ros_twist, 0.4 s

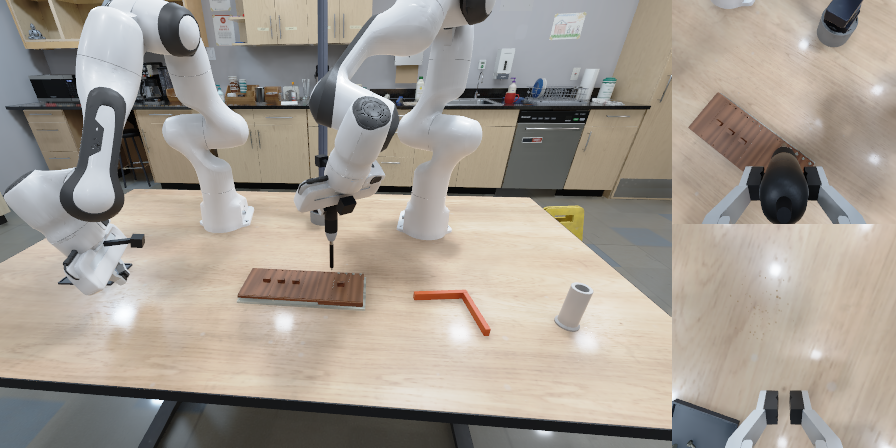R 470 -442 65, -17 33 -93, 94 34 -6, 9. L 361 69 216, -43 -31 -85, -57 82 0, 33. Camera 1050 144 532, -88 -8 -46, -9 100 -1

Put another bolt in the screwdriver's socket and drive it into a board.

right_twist: {linear: {x: -0.055, y: -0.223, z: -0.016}, angular: {x: -0.37, y: -0.21, z: 0.15}}
right_gripper: {position: 0.010}
left_twist: {linear: {x: 0.001, y: 0.000, z: -0.001}, angular: {x: 0.00, y: 0.00, z: 0.00}}
left_gripper: {position: 0.001}
